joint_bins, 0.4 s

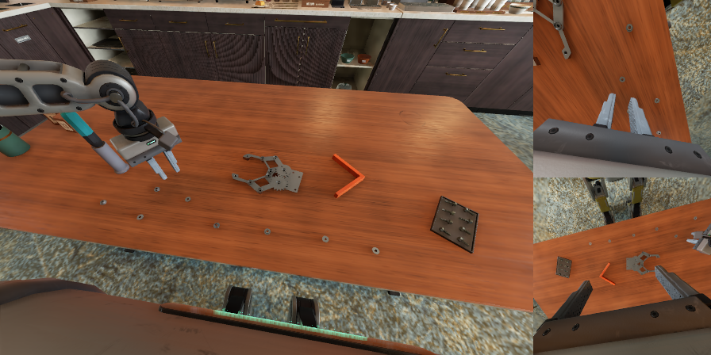R joints 127 19 -76 85 -53 115 -100, 337 -52 1239, -1 0 -100, 0 100 0, 110. L joints 115 68 -124 120 -87 77 -78, 368 296 904, 0 0 -100, -80 60 0, 24. Torso joints 382. Base. Head 8 52. Camera 114 10 1248, 61 9 -79, 14 -99 0

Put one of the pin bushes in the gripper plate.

129 128 128 128 128 128 128 255 89 118 118 115 100 92 93 55 128 128 128 128 128 128
